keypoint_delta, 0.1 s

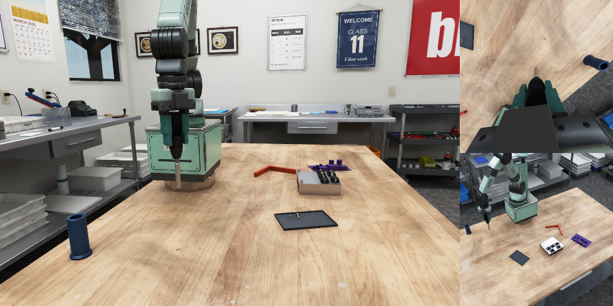R -136 127 734, 0 100 0, -79 0 -61, 33. Camera 372, 0 22 98, 100 2 0

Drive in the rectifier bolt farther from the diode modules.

R551499521473500482527500520
